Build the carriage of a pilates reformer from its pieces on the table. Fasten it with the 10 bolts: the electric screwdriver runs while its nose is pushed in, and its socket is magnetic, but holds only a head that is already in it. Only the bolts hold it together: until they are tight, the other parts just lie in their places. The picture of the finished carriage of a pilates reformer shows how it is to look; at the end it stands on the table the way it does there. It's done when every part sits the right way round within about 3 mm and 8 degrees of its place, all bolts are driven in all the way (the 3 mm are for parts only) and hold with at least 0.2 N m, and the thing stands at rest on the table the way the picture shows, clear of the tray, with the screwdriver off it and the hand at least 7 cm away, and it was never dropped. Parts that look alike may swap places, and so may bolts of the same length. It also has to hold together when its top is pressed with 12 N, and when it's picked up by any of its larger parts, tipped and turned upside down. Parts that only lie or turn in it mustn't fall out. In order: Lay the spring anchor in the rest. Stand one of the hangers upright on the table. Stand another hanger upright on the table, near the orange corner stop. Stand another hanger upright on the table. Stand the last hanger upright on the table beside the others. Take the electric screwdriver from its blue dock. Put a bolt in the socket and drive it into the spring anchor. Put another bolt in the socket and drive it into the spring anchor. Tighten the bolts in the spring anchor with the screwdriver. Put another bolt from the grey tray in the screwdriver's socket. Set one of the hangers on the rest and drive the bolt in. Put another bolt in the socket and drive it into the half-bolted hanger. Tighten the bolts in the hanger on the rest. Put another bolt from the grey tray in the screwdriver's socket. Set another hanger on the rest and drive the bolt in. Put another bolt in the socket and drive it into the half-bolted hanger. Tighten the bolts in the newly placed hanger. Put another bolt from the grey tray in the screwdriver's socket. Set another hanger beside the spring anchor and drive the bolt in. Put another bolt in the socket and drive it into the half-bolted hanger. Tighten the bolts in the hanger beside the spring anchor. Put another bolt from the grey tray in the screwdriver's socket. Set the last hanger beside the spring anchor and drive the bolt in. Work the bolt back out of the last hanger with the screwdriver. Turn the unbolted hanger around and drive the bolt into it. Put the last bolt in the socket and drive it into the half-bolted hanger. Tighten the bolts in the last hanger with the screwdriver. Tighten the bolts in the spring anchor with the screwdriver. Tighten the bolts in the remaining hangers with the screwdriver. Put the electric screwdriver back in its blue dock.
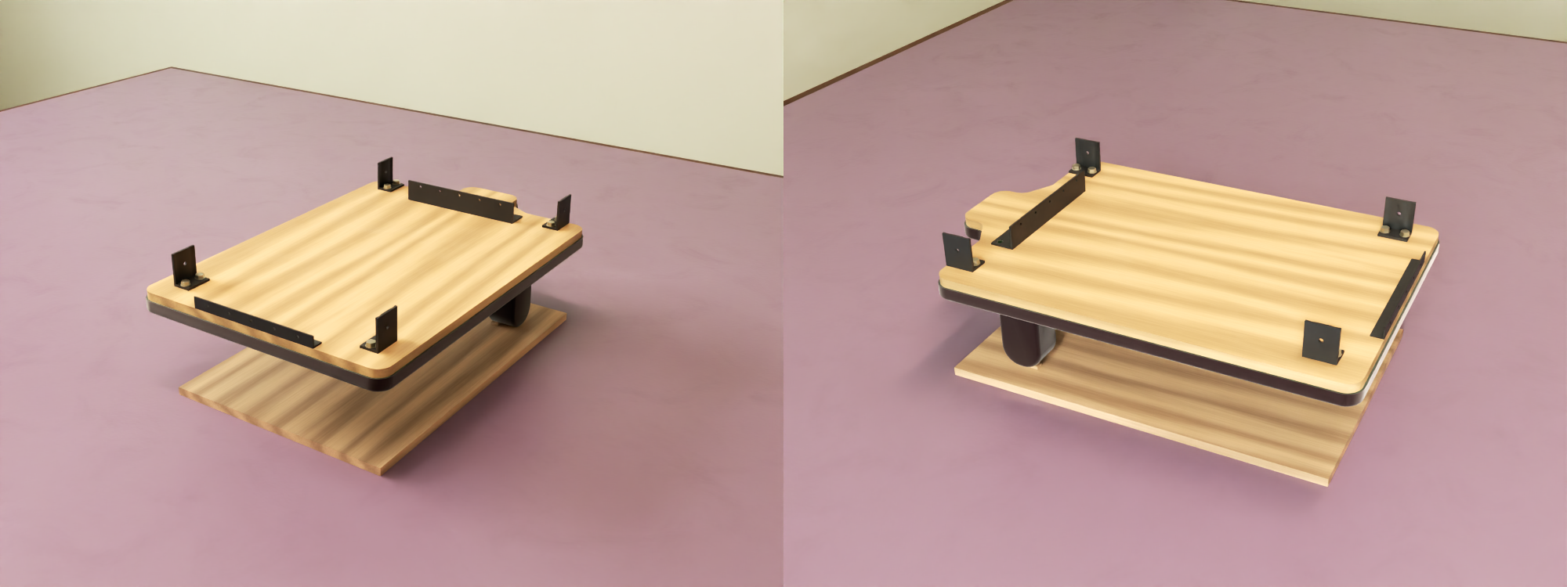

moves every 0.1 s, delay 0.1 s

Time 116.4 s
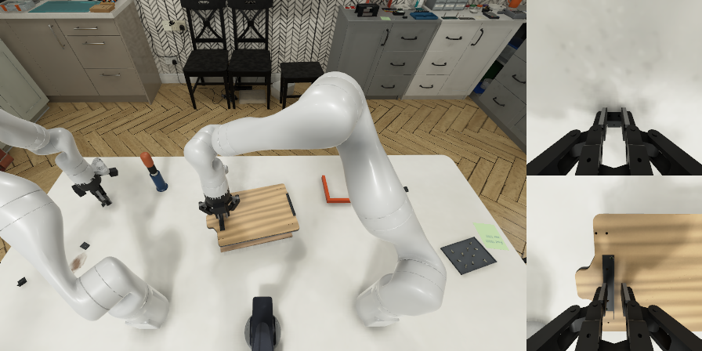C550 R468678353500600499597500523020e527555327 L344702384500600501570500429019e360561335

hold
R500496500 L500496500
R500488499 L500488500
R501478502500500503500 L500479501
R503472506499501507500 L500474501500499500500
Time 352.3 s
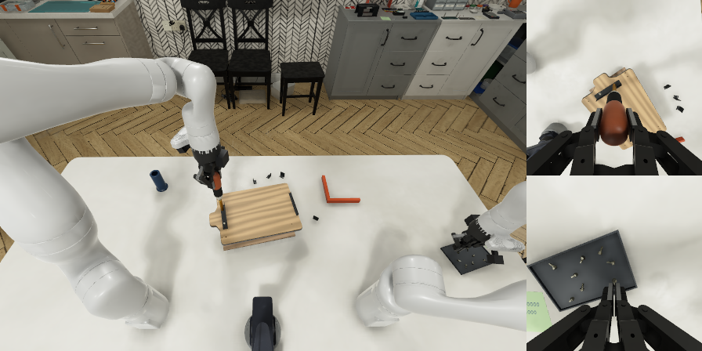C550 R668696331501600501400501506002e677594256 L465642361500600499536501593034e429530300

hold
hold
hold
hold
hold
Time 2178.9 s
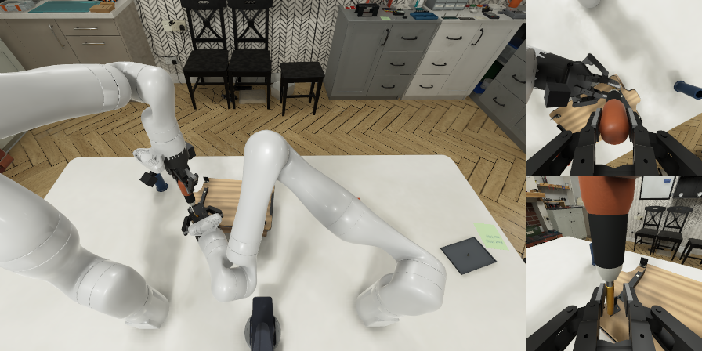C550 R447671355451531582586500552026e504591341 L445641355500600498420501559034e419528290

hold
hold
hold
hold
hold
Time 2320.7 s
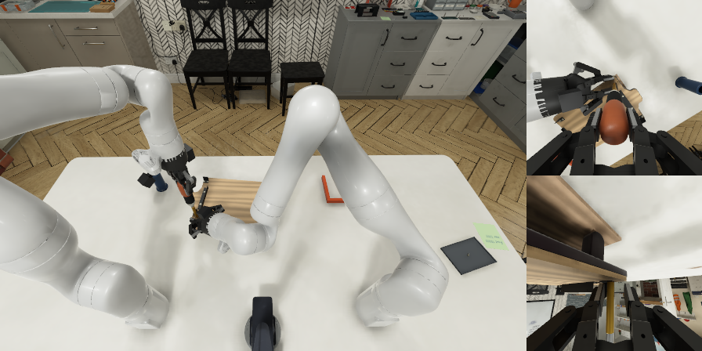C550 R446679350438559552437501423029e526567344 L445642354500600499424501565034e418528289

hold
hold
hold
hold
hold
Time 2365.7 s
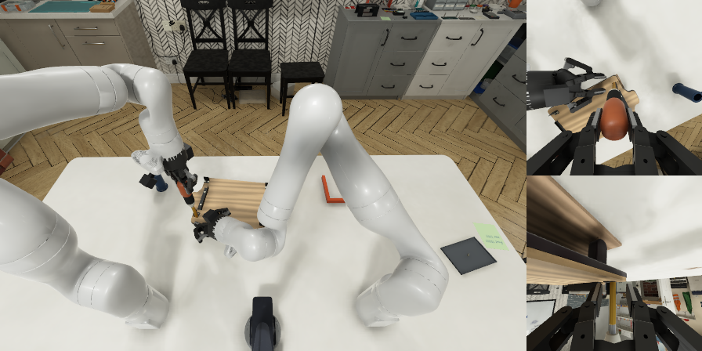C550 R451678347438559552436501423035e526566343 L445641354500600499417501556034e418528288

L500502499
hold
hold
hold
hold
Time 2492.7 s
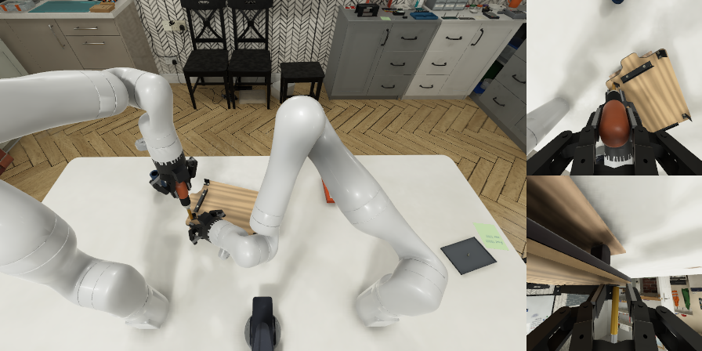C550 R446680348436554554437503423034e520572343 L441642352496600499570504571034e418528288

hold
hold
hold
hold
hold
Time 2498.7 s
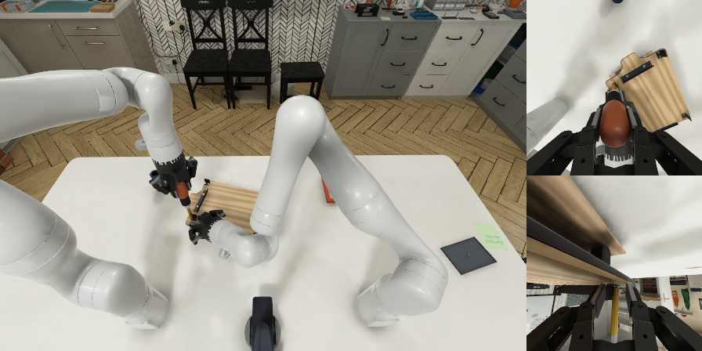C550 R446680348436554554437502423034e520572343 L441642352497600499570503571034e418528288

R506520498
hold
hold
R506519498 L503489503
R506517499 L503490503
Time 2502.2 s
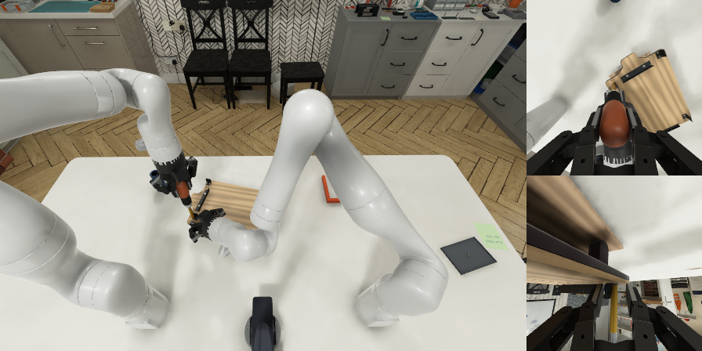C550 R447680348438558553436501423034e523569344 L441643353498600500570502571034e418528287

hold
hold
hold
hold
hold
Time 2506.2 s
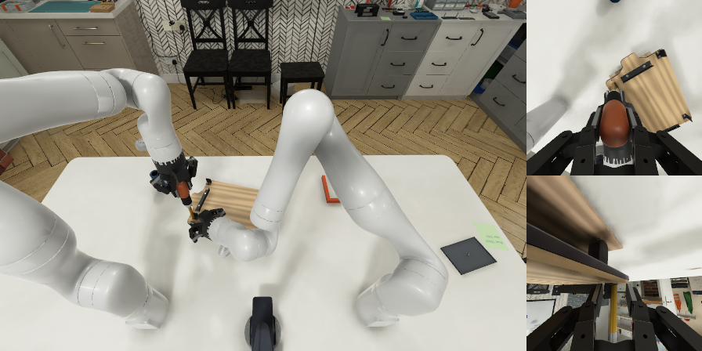C550 R447680348438558553436501423034e523569344 L442643353498600500570501571034e418528287

hold
hold
hold
hold
hold
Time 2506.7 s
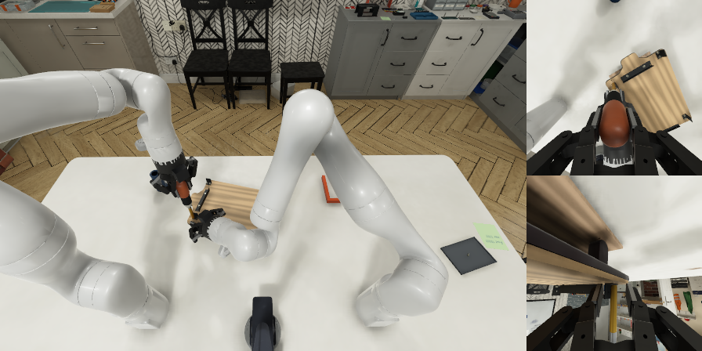C550 R447680348438558553436501423034e523569343 L442643353498600500570501571034e418528287

hold
hold
hold
hold
hold
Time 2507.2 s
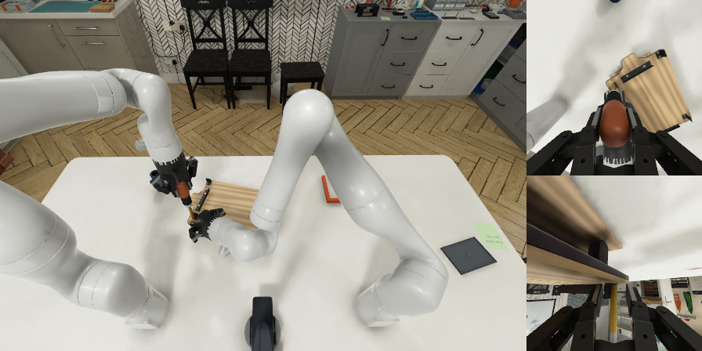C550 R447680348438558553436501423034e523569344 L442643353498600500570501571034e418528287

hold
hold
hold
hold
hold
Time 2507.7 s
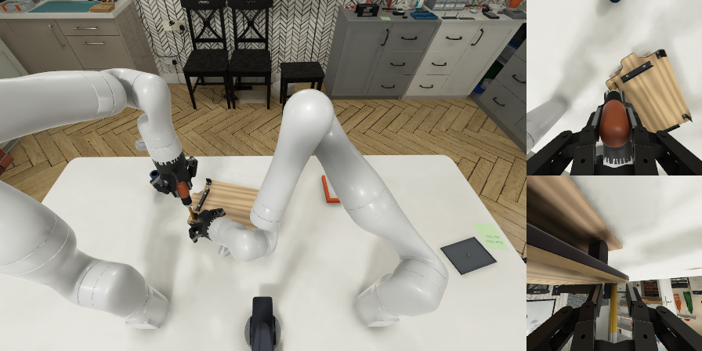C550 R447680348438558553436501423034e523569343 L442643353498600500570501571034e418528287

hold
hold
hold
hold
hold
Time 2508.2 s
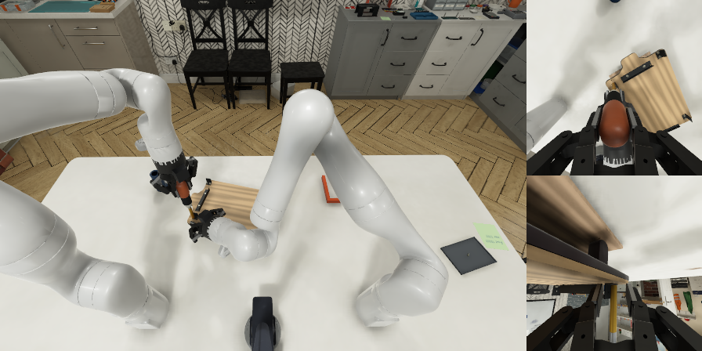C550 R447680348438558553436501423034e523569344 L442643353498600500570501571034e418528287

hold
hold
hold
hold
hold
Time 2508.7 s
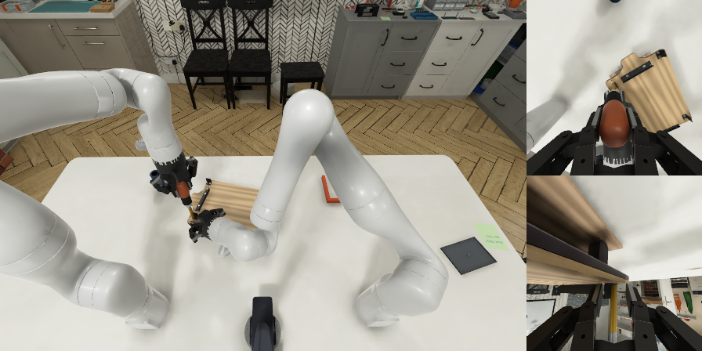C550 R447680348438558553436501423034e523569344 L442643353498600500570501571034e418528287

hold
hold
hold
hold
hold
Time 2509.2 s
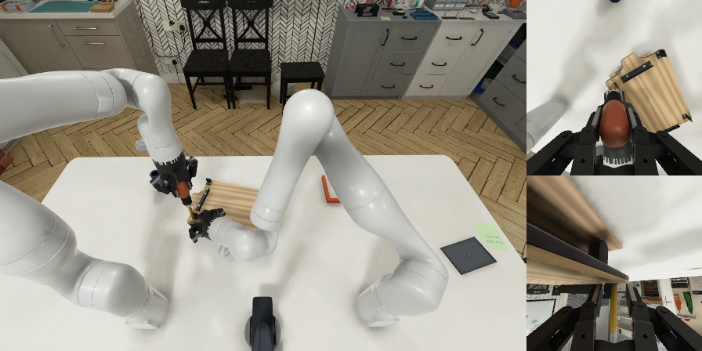C550 R447680348438558553436501423034e523569343 L442643353498600500570501571034e418528287

hold
hold
hold
hold
hold
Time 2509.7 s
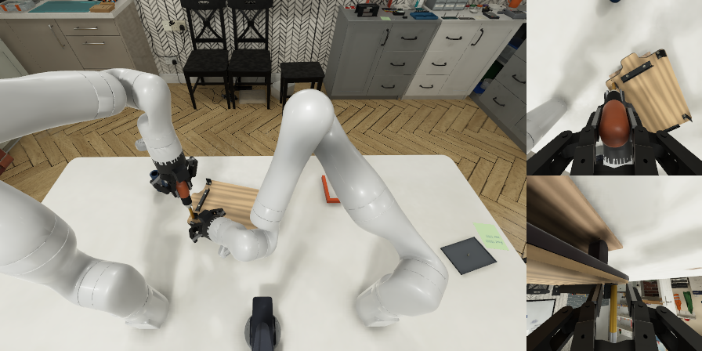C550 R447680348438558553436501423034e523569343 L442643353498600500570501571034e418528287

hold
hold
hold
hold
hold
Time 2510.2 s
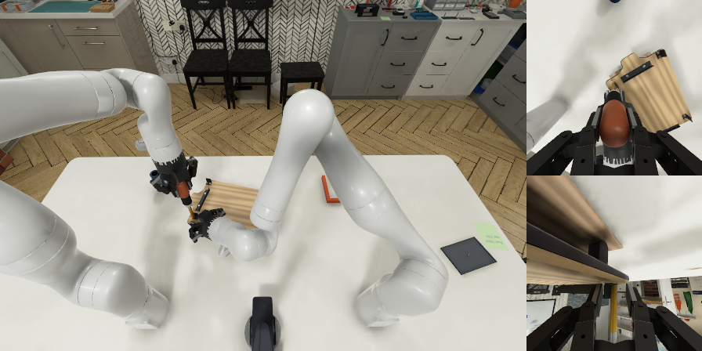C550 R447680348438558553436501423034e523569343 L442643353498600500570501571034e418528287

hold
hold
hold
hold
hold
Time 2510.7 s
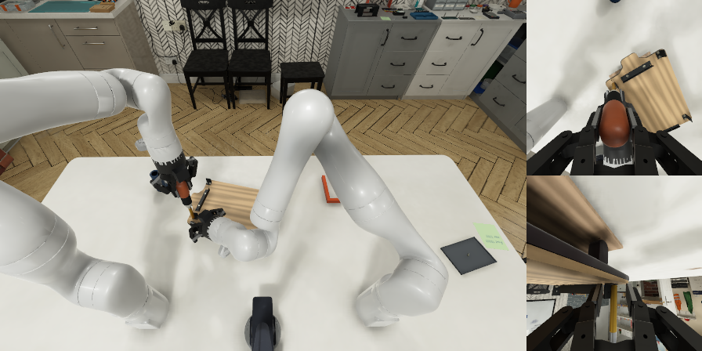C550 R447680348438558553436501423034e523569343 L442643353498600500571501571034e418528287

hold
hold
hold
hold
hold
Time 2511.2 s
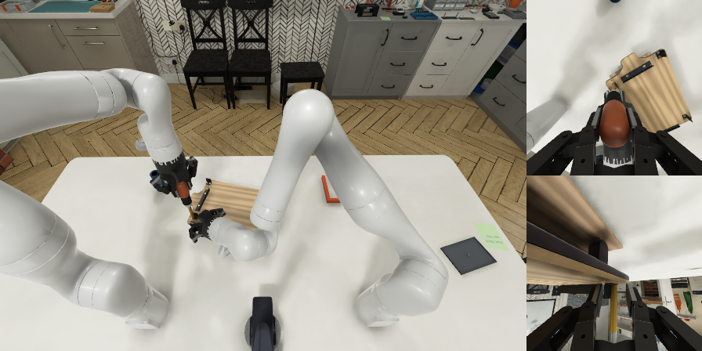C550 R447680348438558553436501423034e523569343 L442643353498600500570502571034e418528287

hold
hold
hold
hold
hold
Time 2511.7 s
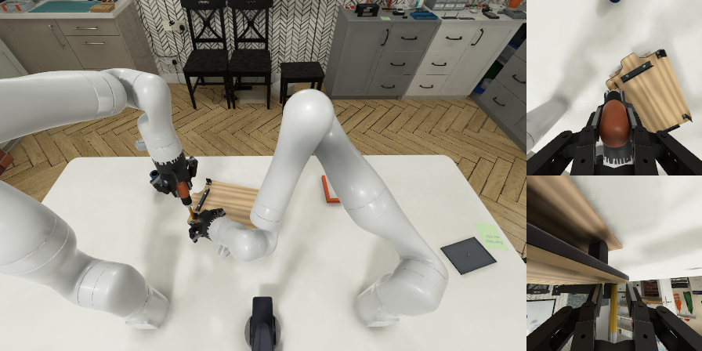C550 R447680348438558553436501423034e523569343 L442643353498600500571502571034e418528288

hold
hold
hold
R500501501
R500499501 L498498500
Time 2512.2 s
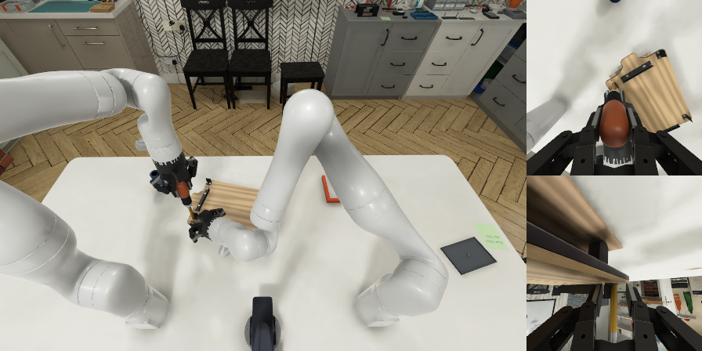C550 R447680348438558553436501423034e523569343 L442643353498600500570502571034e418528288

R499495502 L495498500501500497500
R499491502 L495498500
R497487502500500501497
R498486501 L500499500500500499500
R498486501500500500505
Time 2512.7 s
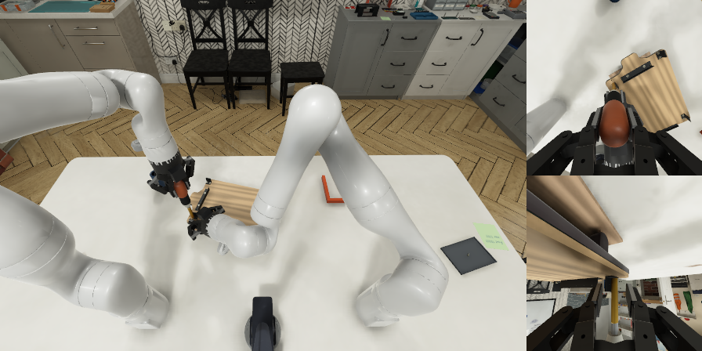C550 R446676349438558553436501423034e526566343 L440643353501600500570499571034e417528286

R496488501
R495492504
R493495506
R493499506
R493501506
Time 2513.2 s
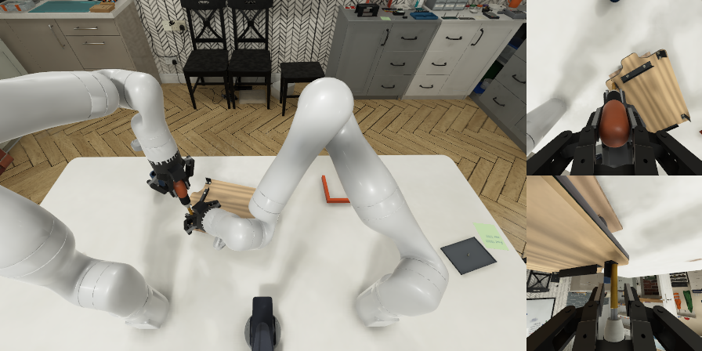C550 R444672351438558552436501423029e529562341 L440643353501600500570499571034e417528286

R493501506499500500503
R495500504
R499500502500500500500
R500500500500500500495
hold
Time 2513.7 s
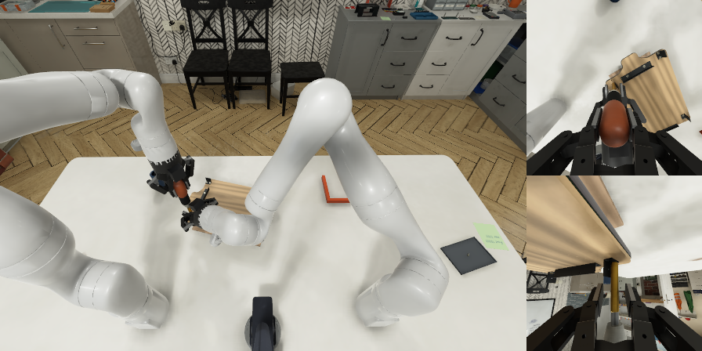C550 R441672353438558552436501423032e529563342 L440643353501600500570499571034e417528286

hold
hold
hold
hold
hold
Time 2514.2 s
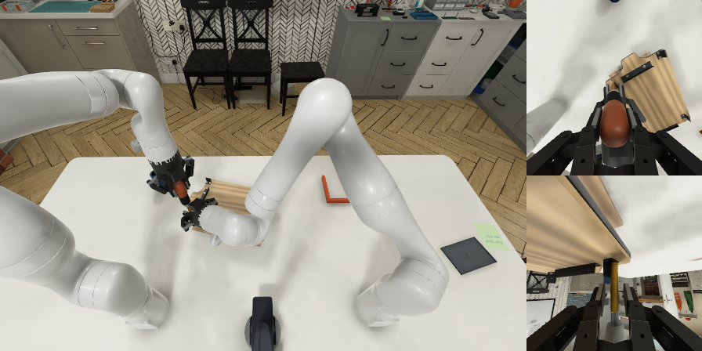C550 R441672353438558552436500423027e529563342 L440643353501600500570499571034e417528286

hold
hold
hold
hold
hold
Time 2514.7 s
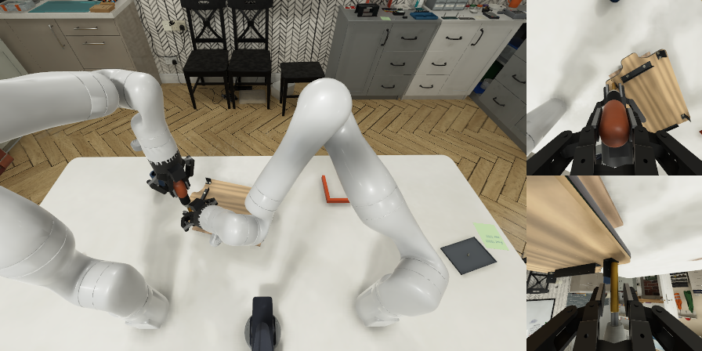C550 R441672353438558552436500423027e529563342 L440643353501600500570499571034e417528286

L500499500500495499500
L501499500500485499500
L501500500500478500500
L501500500500477500500
L500500500500477499500
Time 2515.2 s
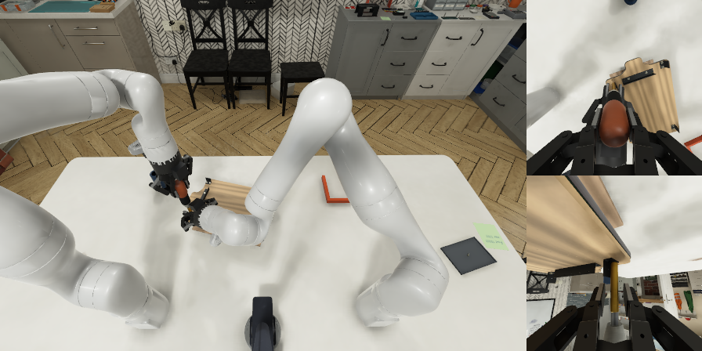C550 R441672353438558552436500423027e529563342 L440643353500600500552499585034e417528286

L500500500500477499500
L501500500500477499500
L501500500500477499500
L501499500500477499500
L500499500500477499500
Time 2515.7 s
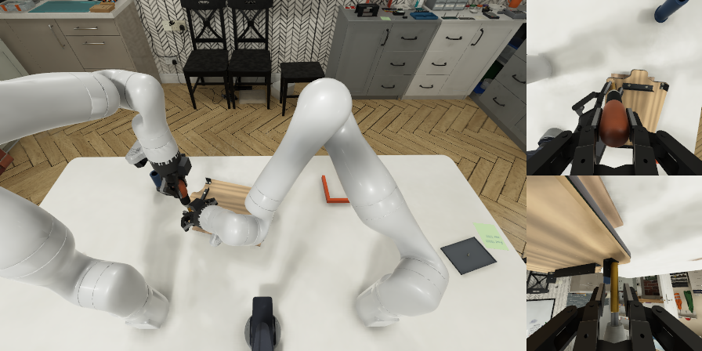C550 R441672353438558552436500423027e529563342 L441642353500600501511499599034e417528285

L500499500500477499500
L500499500500477499500
L500500500500477499500
L500500500500477500500
L500500500500477500500
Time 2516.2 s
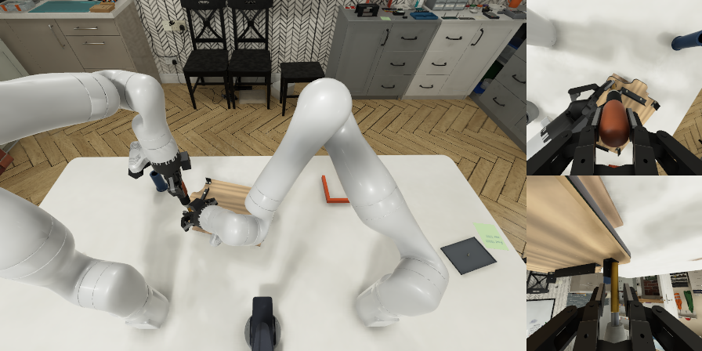C550 R441672353438558552436500423027e529563342 L441642353500600501468499595034e417528285

L500500500500477499500
L500500500500477499500
L501500500500477500500
L501500500500477500500
L500500500500477499500
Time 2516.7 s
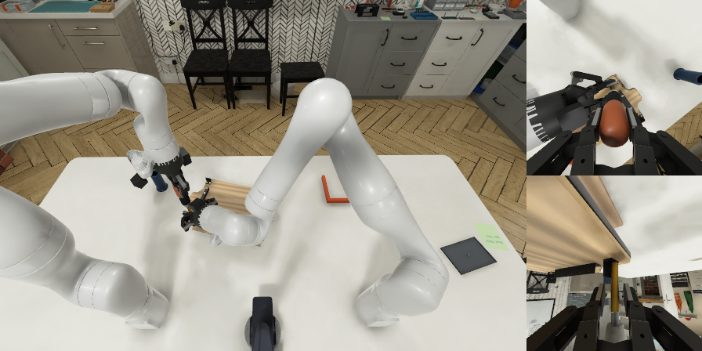C550 R441672353438558552436500423027e529563342 L441642353499600501435498576034e417528285

L500500500500482499500
L500500500500491499500
hold
hold
hold
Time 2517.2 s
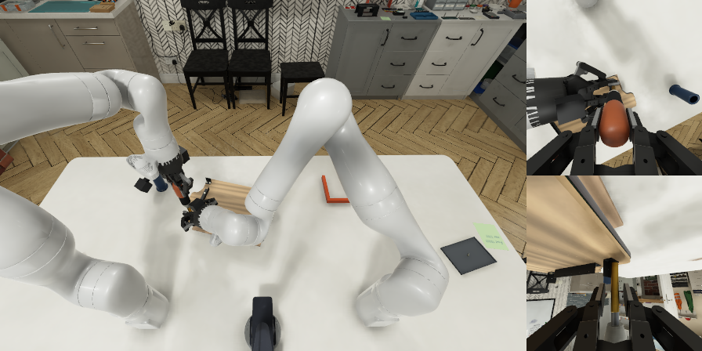C550 R441672353438558552436500423027e529563342 L441642353499600501418499557034e417528285

hold
hold
hold
hold
hold
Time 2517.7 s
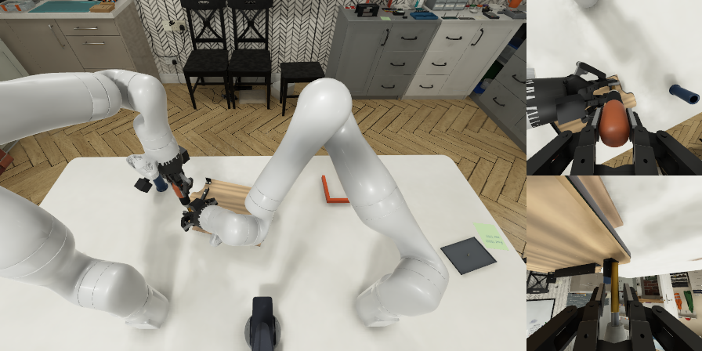C550 R441672353438558552436500423027e529563342 L441642353499600501418499557034e417528285

hold
hold
hold
hold
hold
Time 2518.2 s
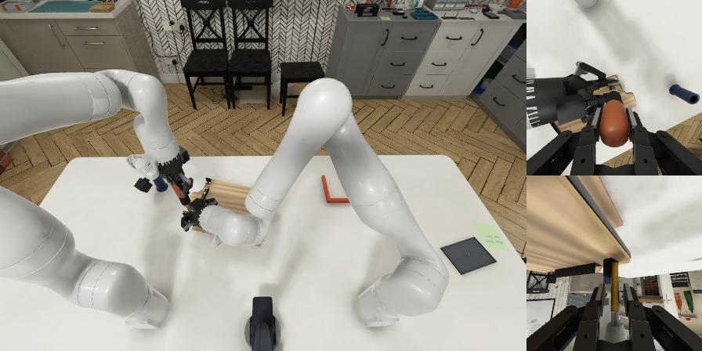C550 R441672353438558552436500423027e529563342 L441642353499600501418499557034e417528285

hold
hold
hold
hold
hold
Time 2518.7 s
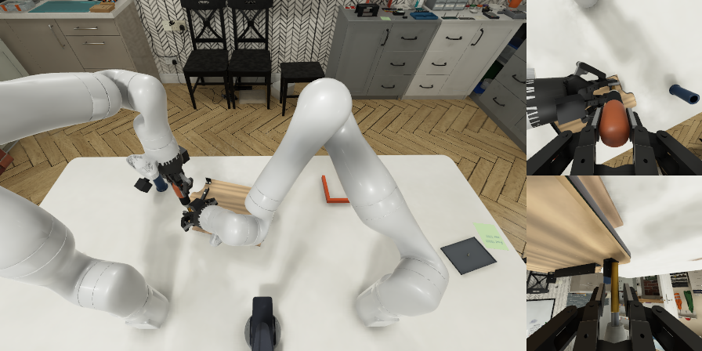C550 R441672353438558552436500423027e529563342 L441642353499600501418499557034e417528285

hold
hold
hold
hold
hold
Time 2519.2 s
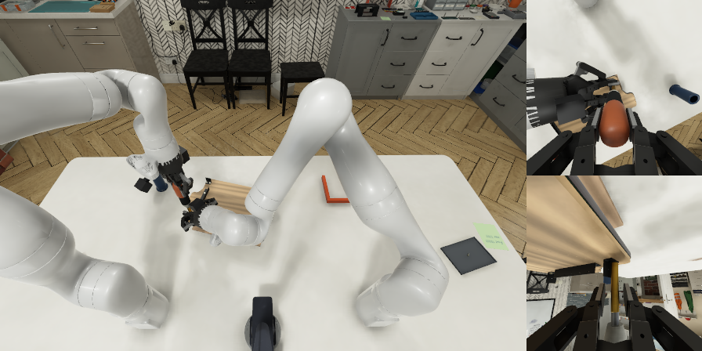C550 R441672353438558552436500423027e529563342 L441642353499600501418499557034e417528285

hold
hold
hold
hold
hold
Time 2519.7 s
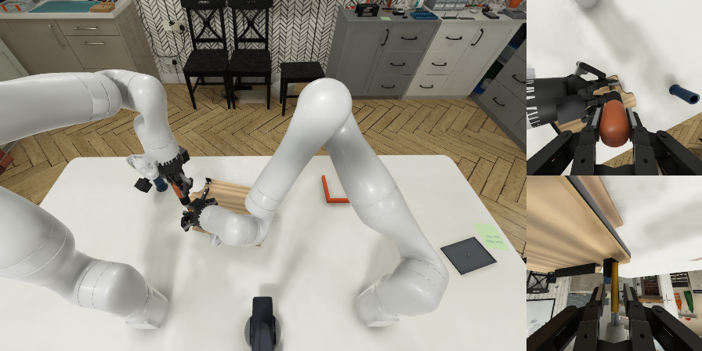C550 R441672353438558552436500423027e529563342 L441642353499600501418499557034e417528285

hold
hold
hold
hold
hold
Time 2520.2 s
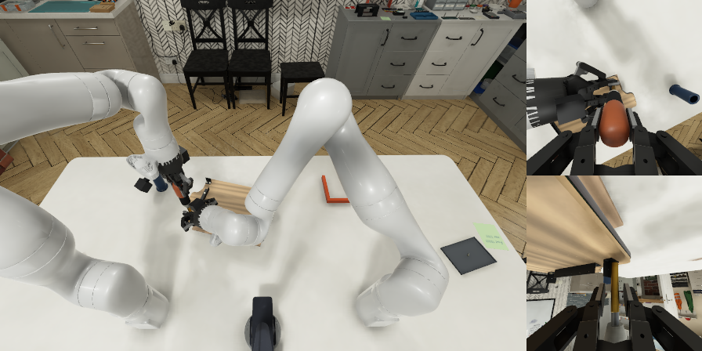C550 R441672353438558552436500423027e529563342 L441642353499600501418499557034e417528285

hold
hold
hold
hold
hold
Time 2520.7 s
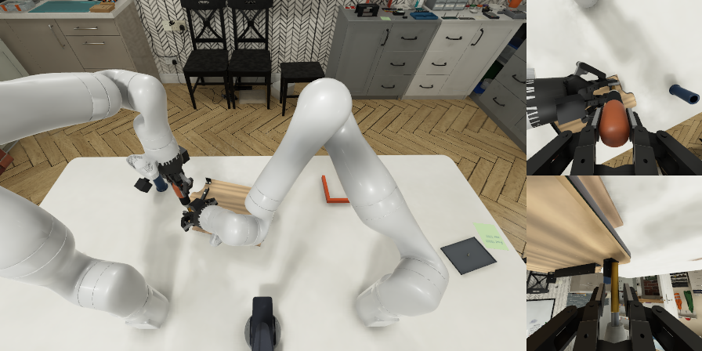C550 R441672353438558552436500423027e529563342 L441642353499600501418499557034e417528285

hold
hold
hold
hold
hold
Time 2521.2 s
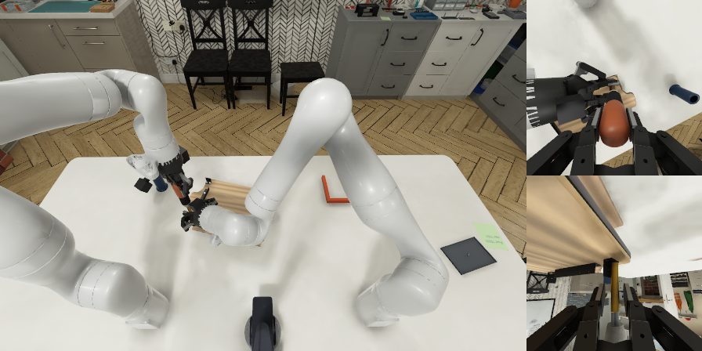C550 R441672353438558552436500423027e529563342 L441642353499600501418499557034e417528285

hold
hold
hold
hold
hold
